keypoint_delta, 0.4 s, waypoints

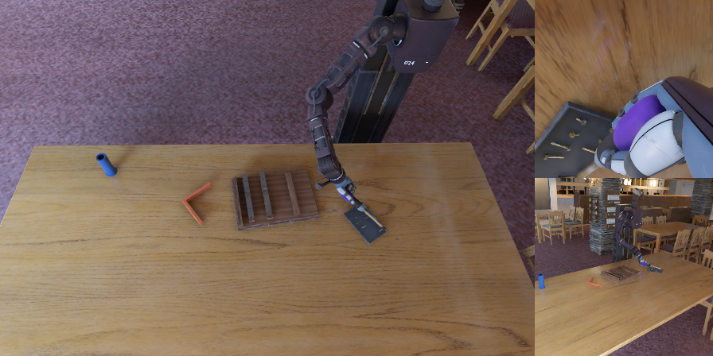R 348 1134 596, 61 37 -70, 16 81 57, 21, tips 14 22 104, 19 55 104, 5 58 104, -8 36 47, -18 35 43. Base. Camera 1180, 1 85 52, 100 -2 0

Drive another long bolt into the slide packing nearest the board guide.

R498475477507541526501512516t500514496i499495499m500492497r500499500l500500500 B500500500
